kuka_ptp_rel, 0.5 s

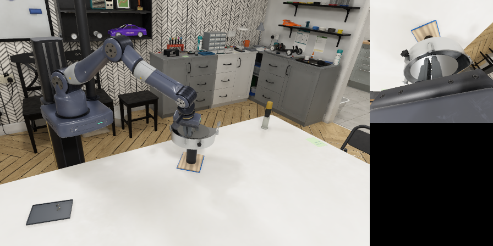R joints -24 64 46 23 75 -105, 580 322 214, -21 31 -93, -85 -53 1, 6. Torso joints 586. Base. Camera 1276 -364 776, -64 61 -46, 67 74 5

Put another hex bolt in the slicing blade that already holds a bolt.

PTP_REL {A1 -0.09, A2 0.27, A3 -0.05, A4 0.03, A5 -0.24, A6 0.00}
GRIP(0.2)
